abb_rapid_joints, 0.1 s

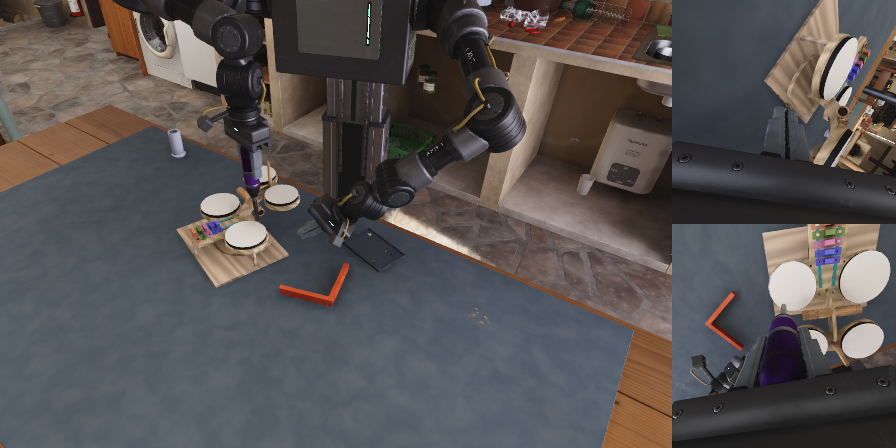R joints 106 14 -111 106 -70 10 34, 488 -103 267, 0 0 -100, -55 -84 0, 34. L joints 73 25 -120 94 -10 8 -31, 456 3 83, -6 -76 -65, -4 -65 76, 2. Torso joints 809. Camera 1305 314 823, -76 -20 -62, -26 96 0
T_ROB_R: MoveAbsJ [105.9,13.7,-110.9,105.8,-69.6,10.4,34.5], vmax, fine, tool0;
T_ROB_R: g_MoveTo 34.4;
T_ROB_L: MoveAbsJ [72.7,24.7,-120.3,93.7,-10.3,7.5,-30.6], vmax, fine, tool0;
T_ROB_L: g_MoveTo 1.8;
Set_torso [809.1];

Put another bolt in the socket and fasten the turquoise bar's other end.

T_ROB_R: MoveAbsJ [106.0,13.7,-110.8,105.9,-69.7,10.5,34.5], vmax, fine, tool0;
T_ROB_R: g_MoveTo 24.9;
T_ROB_L: MoveAbsJ [71.6,23.3,-122.1,89.6,-2.7,13.0,-50.8], vmax, fine, tool0;
T_ROB_L: g_MoveTo 0.0;
